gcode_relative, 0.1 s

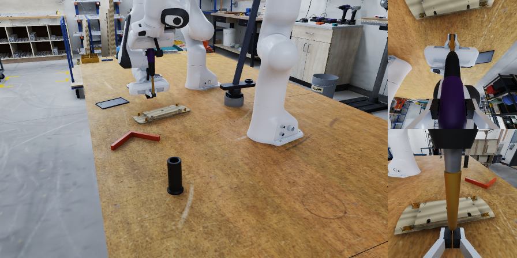R 399 -91 75, -4 97 -25, 100 4 0, 2. L 399 -80 278, 4 -48 -88, 100 9 0, 34. Camera 692 1173 509, -33 -84 -44, -93 37 0

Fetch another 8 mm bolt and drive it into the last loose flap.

T1 G91 G1 X0.0 Y0.0 Z0.0 A0.0 B0.0 C0.0 S0.0
T2 G91 G1 X-0.4 Y0.2 Z1.8 A0.0 B0.0 C0.0 S0.1
